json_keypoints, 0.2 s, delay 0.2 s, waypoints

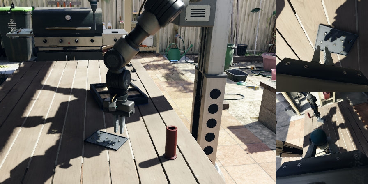R 541 -110 522, -7 76 -64, 100 9 0, 36. L 427 511 50, 0 0 -100, 86 -51 0, 13. Base. Camera 453 1438 543, -10 -93 -34, -99 10 2
{"right": {"points": [549.1, -201.0, 599.3, 513.0, -112.1, 522.0, 568.8, -107.3, 521.8]}, "left": {"points": [426.9, 510.6, 170.4, 441.2, 502.4, 50.4, 412.8, 519.2, 50.4]}, "base": [0.0, 0.0, 0.000]}

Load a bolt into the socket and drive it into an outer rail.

{"right": {"points": [548.9, -201.8, 600.2, 530.6, -111.2, 523.0, 550.9, -109.5, 522.9]}, "left": {"points": [423.5, 513.3, 165.7, 437.6, 505.0, 45.6, 409.2, 521.8, 45.7]}, "base": [0.1, 0.0, -0.001]}
